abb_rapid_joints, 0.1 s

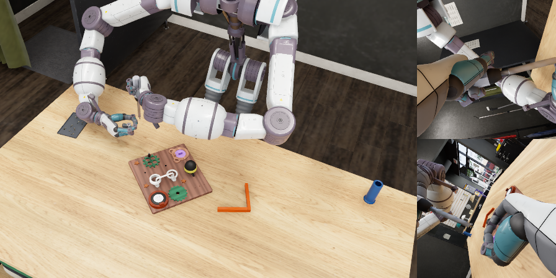R joints 43 62 -60 91 -13 64 153, 485 -220 882, -57 82 7, 82 57 -8, 0, tips 24 49 133, 28 63 135, 9 54 84. L joints 84 23 -80 101 -38 49 30, 500 -272 1068, 6 -96 -28, 98 11 -15, 0, tips 81 -119 97, 31 -42 82, 8 -45 74. Torso joints 502. Base. Camera 1550 543 2149, -64 -26 -72, -43 90 5
T_ROB_R: MoveAbsJ [43.4,62.0,-59.5,90.8,-13.4,63.6,152.8], vmax, fine, tool0;
T_ROB_R: g_MoveTo 0.0;
T_ROB_R: Set_thumb [24.3,48.9,132.9];
T_ROB_R: Set_index [28.1,63.4,134.7];
T_ROB_R: Set_middle [9.0,54.2,84.0];
T_ROB_L: MoveAbsJ [83.7,22.9,-79.5,101.4,-37.8,49.4,29.7], vmax, fine, tool0;
T_ROB_L: g_MoveTo 0.0;
T_ROB_L: Set_thumb [81.3,-119.5,97.2];
T_ROB_L: Set_index [31.3,-41.9,82.1];
T_ROB_L: Set_middle [7.7,-45.2,73.8];
Set_torso [502.3];
Set_base [0.0,0.0,0.0];

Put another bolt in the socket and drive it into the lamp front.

T_ROB_R: MoveAbsJ [46.1,62.2,-59.9,87.8,-16.1,65.8,153.5], vmax, fine, tool0;
T_ROB_R: Set_thumb [24.5,50.3,132.1];
T_ROB_R: Set_index [28.1,64.4,134.7];
T_ROB_R: Set_middle [9.0,54.2,86.0];
T_ROB_L: MoveAbsJ [84.0,25.2,-78.0,99.4,-36.2,53.3,28.8], vmax, fine, tool0;
T_ROB_L: Set_thumb [83.9,-118.0,98.0];
T_ROB_L: Set_index [31.3,-44.3,77.8];
T_ROB_L: Set_middle [7.6,-48.6,68.7];
